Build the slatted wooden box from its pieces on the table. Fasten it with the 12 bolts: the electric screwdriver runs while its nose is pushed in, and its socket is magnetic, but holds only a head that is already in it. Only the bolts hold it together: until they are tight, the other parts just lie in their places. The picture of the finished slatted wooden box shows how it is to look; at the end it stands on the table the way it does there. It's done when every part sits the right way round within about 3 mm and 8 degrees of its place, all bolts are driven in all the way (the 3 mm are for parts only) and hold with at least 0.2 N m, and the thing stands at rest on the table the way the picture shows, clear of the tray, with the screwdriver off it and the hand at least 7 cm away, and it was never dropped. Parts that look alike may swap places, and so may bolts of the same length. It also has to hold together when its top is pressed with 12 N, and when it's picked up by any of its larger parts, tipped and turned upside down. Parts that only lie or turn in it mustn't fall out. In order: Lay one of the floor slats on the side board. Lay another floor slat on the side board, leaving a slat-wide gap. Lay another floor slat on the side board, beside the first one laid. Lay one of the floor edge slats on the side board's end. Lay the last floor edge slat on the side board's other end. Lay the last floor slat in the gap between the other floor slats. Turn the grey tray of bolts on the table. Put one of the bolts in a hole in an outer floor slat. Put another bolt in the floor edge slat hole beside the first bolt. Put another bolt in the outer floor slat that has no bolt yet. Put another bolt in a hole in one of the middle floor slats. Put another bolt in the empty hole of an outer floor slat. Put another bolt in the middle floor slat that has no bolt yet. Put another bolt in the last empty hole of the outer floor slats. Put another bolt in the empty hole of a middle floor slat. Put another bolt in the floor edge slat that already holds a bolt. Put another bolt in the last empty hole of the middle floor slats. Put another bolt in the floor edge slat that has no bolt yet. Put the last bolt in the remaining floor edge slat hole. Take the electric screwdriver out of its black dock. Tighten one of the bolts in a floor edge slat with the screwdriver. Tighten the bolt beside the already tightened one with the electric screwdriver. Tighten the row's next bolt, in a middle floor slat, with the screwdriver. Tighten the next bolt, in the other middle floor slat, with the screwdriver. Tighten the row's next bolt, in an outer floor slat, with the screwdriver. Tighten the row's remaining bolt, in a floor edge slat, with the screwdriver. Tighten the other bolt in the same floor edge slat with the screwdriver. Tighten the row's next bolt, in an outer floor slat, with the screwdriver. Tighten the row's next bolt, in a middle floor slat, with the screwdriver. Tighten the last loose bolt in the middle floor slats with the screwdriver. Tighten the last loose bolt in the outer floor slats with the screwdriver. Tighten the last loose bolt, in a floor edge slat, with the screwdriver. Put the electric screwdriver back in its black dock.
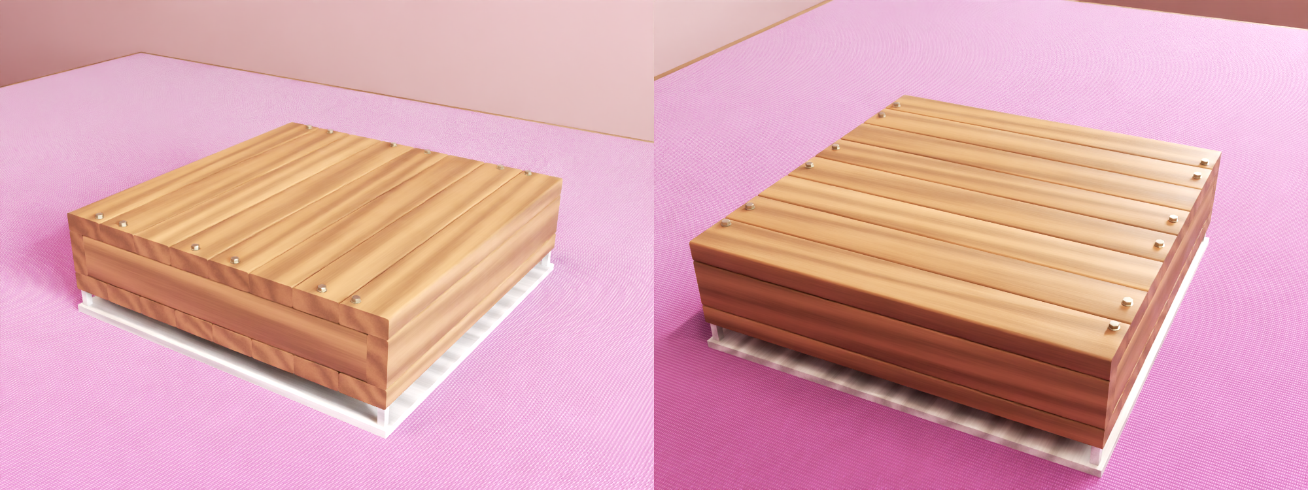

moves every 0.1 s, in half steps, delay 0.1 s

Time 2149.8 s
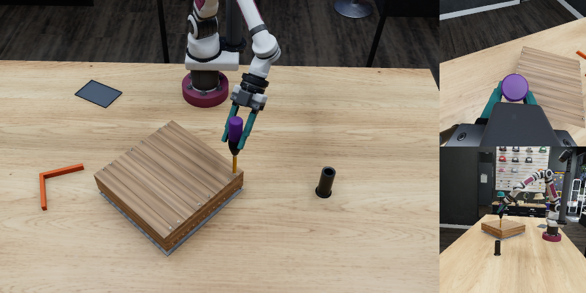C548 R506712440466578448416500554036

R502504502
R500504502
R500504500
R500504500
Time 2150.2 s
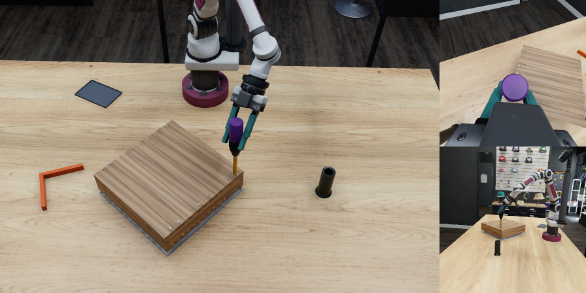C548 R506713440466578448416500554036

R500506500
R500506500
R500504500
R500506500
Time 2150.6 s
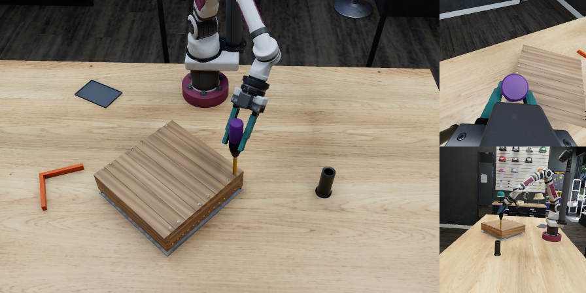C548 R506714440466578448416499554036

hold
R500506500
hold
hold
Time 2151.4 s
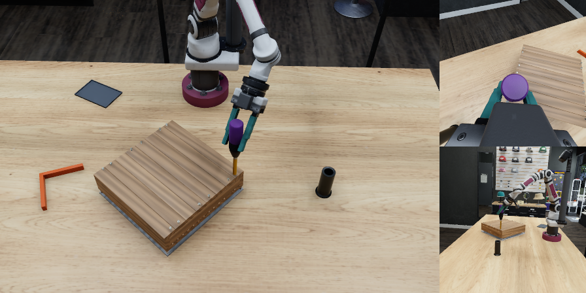C548 R506714440466578448416499554036

hold
hold
R500506500
hold
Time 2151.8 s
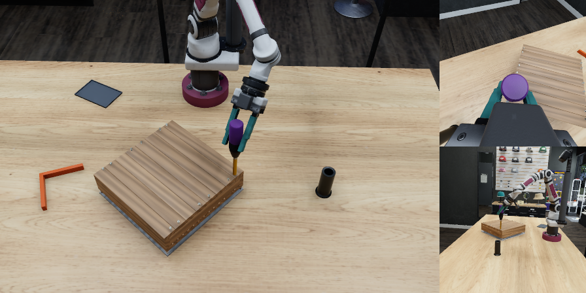C548 R506714440466578448416499554036

hold
hold
R500506500
hold
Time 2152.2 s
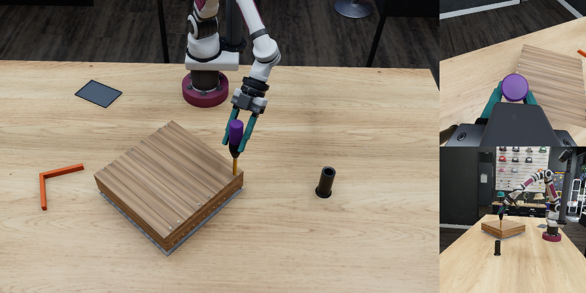C548 R506715440466578448416499554036

hold
hold
R500506500
hold
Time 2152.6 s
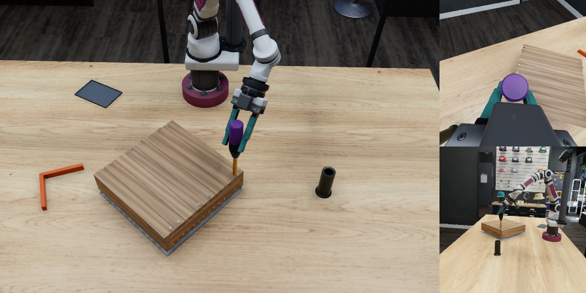C548 R506715440466578448416499554036

R500506500
hold
R500506500
hold
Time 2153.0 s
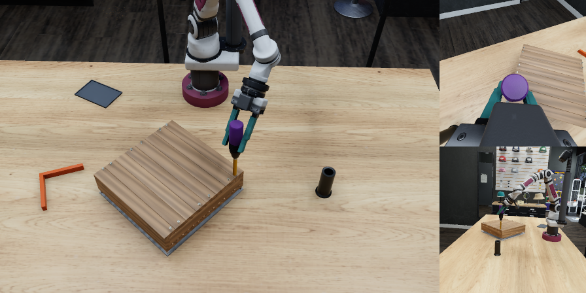C548 R506715440466578448416499554036

hold
R500506500
hold
R500506500
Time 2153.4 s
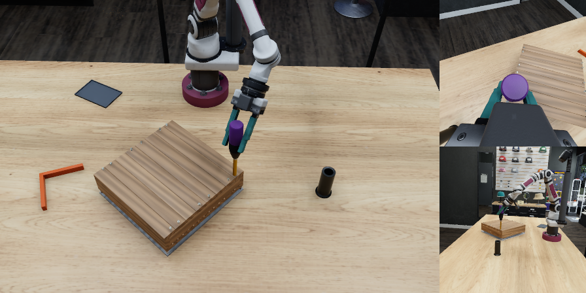C548 R506715440466578448416499554036

hold
hold
R500506500
hold
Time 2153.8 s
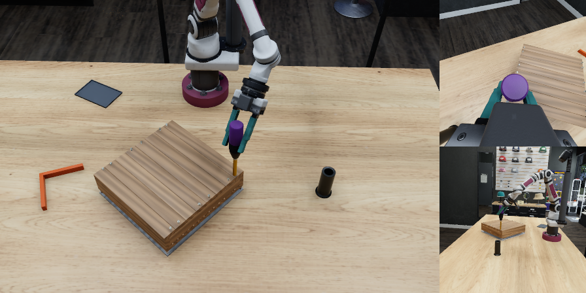C548 R506715440466578448416499554036

R500506500
hold
R500508500
hold
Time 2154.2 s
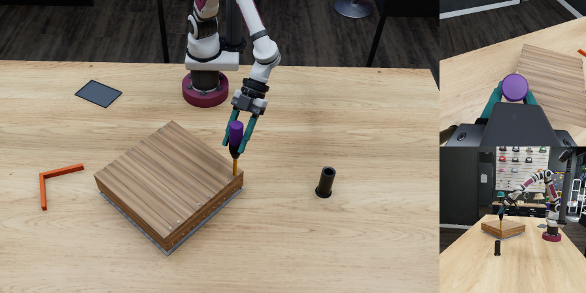C548 R506716440466578448416499554036

hold
hold
hold
hold
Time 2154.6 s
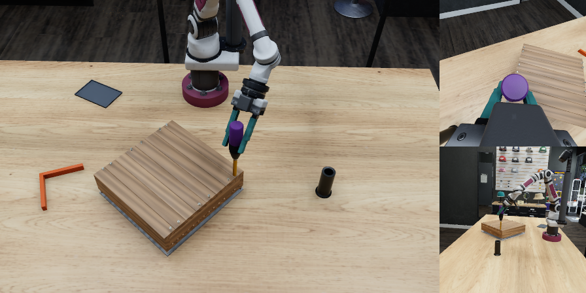C548 R506716440466578448416499554036

R500506500
R500508500
hold
hold
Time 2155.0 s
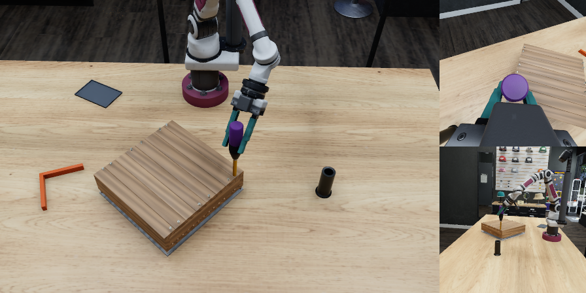C548 R506716440466578447415499553036

hold
hold
hold
hold
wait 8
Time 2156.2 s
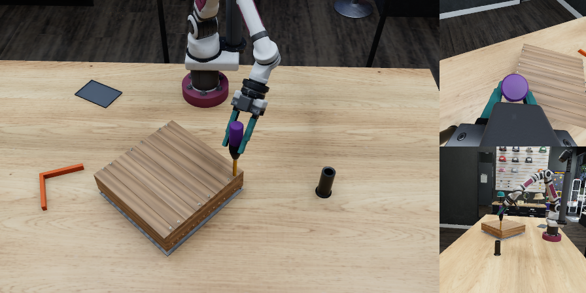C548 R506716440466578447416499554036

hold
hold
hold
hold
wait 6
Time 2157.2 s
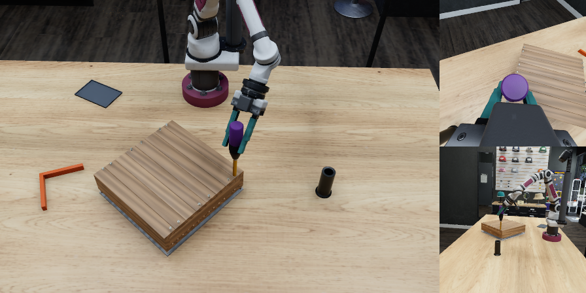C548 R506716440466578448416499554036

hold
hold
hold
hold
hold
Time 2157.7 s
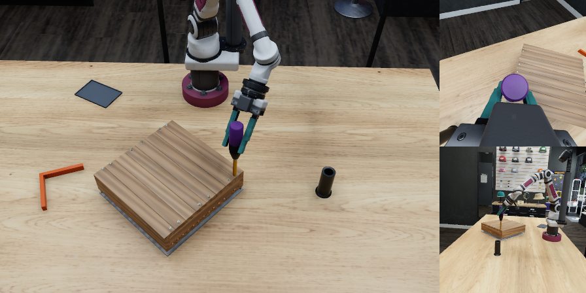C548 R506716440466578448416499554036

hold
hold
hold
hold
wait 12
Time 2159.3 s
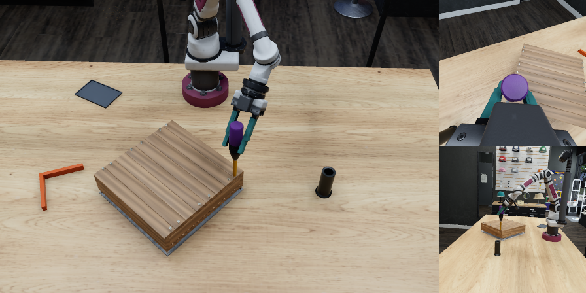C548 R506716440466578448416499554036

hold
hold
hold
hold
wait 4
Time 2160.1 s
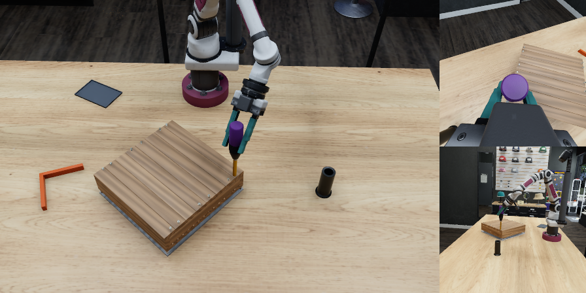C548 R506716440466578448416499554036

hold
hold
hold
hold
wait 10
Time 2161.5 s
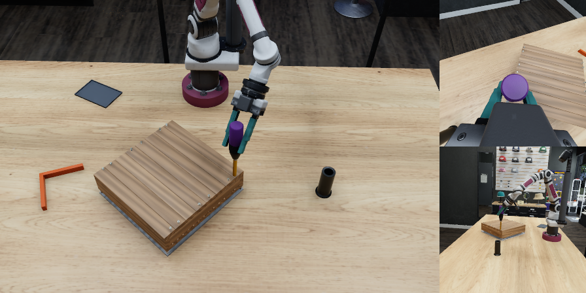C548 R506716440466578448416499554036

hold
hold
hold
hold
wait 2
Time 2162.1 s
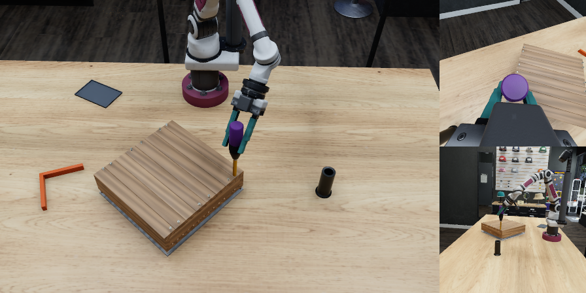C548 R506716440466578448416499554036

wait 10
R500504500
R500492500
R496480497
R486472485
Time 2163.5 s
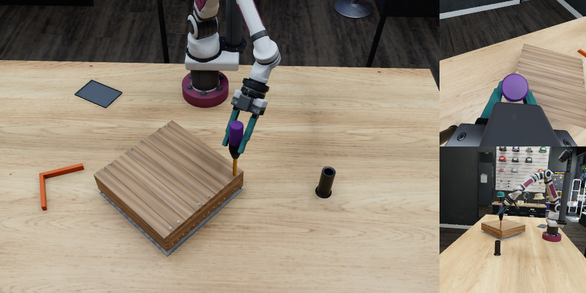C548 R506715440466578448416499554036

R478468476500500500500
R478484476
R483498483
hold
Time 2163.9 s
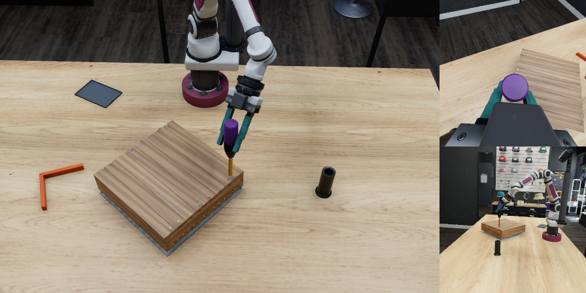C548 R502711436466579448416500554036

hold
hold
R500500500
hold
hold
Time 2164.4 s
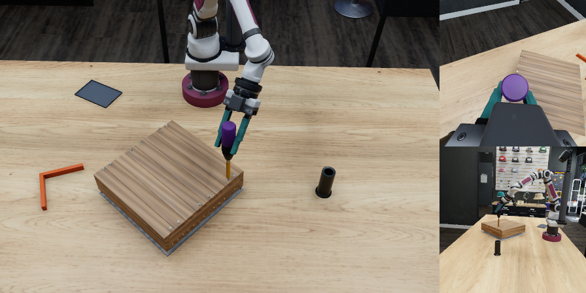C548 R501711435466578448416500554036

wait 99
R502502502
R502506502
R502506500
R500506500
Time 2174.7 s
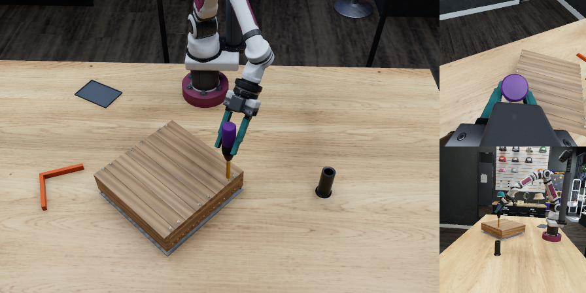C548 R501712435466578448416500554036

R500504500
R500504500
R500504500
R500508502
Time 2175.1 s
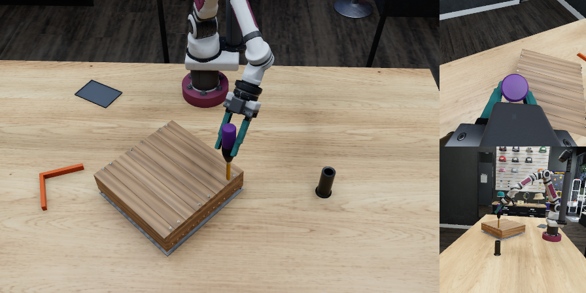C548 R501713435466578448416499554036

hold
R502506500
R500508500
hold
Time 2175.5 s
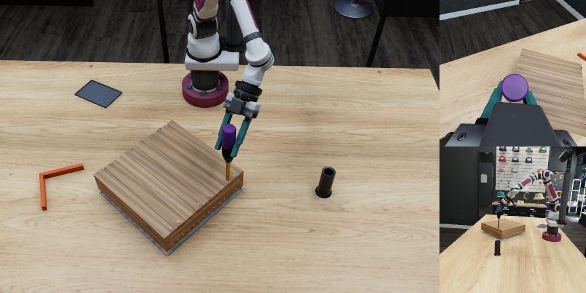C548 R501714435466578448416499554036

hold
R502506500
hold
R500506500
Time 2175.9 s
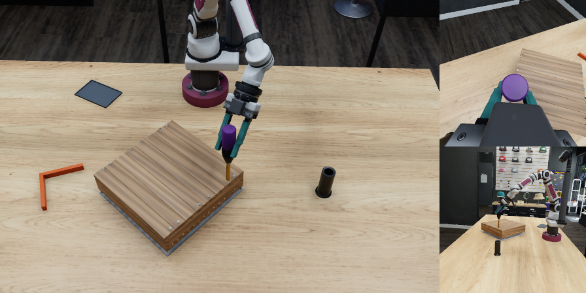C548 R501714435466578448416499554036

hold
R500506500
hold
R500506500
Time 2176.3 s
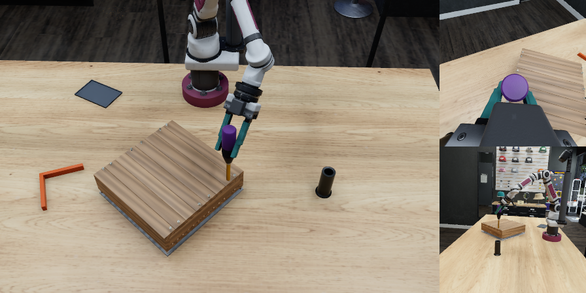C548 R501714435466578448416499554036

hold
R500506500
hold
R500506500
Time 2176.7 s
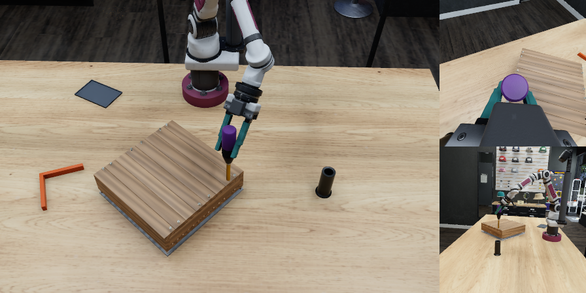C548 R501715435466578448416499554036

hold
hold
R500506500
hold
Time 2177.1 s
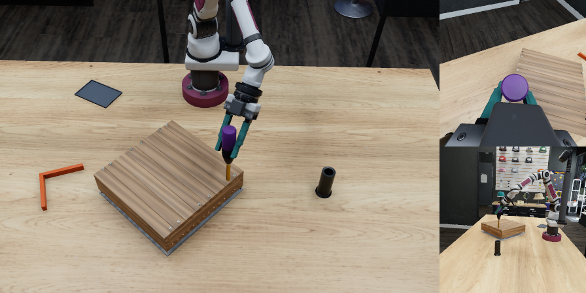C548 R501715435466578448416499554036

R500506500
hold
R500508500
hold
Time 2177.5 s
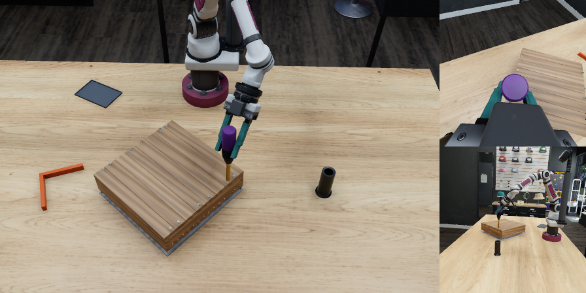C548 R501715435466578448416499554036

hold
hold
hold
R500508502
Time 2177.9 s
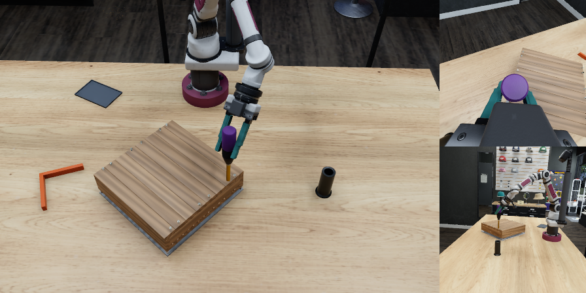C548 R501715435466578448416499554036

hold
hold
hold
hold
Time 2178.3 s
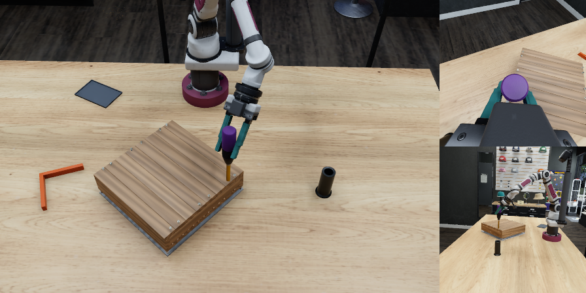C548 R501715435466578448416499554036

R500508500
hold
hold
hold
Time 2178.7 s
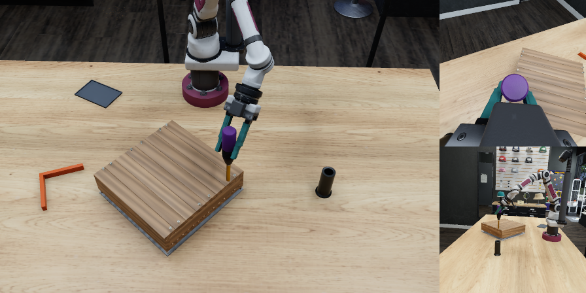C548 R501716435466578448416499554036

hold
hold
R500508500
hold
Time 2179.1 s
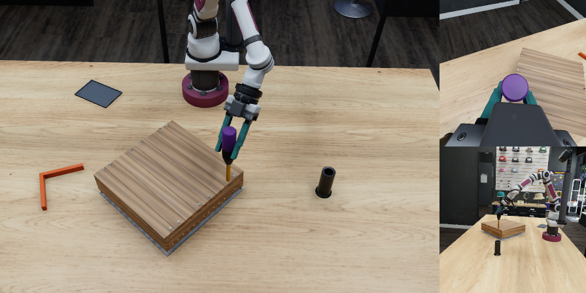C548 R501716435466578448416499554036

hold
hold
R500508500
hold
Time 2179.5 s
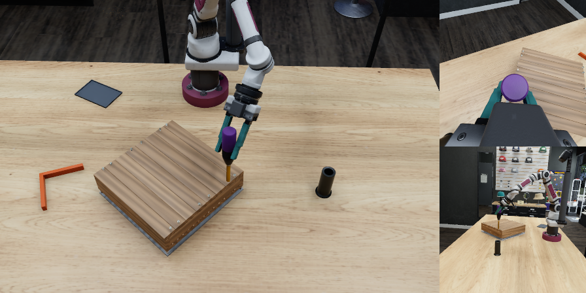C548 R501716435466578448416499554036

hold
R500508502
hold
hold
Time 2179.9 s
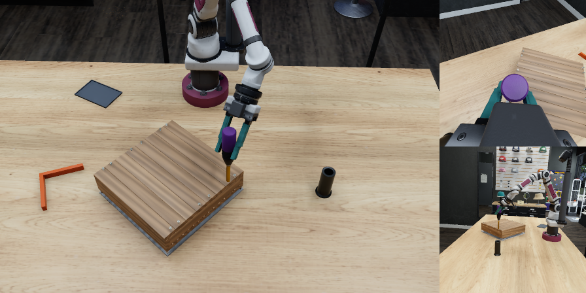C548 R501716435466578448416499554036

hold
hold
hold
hold
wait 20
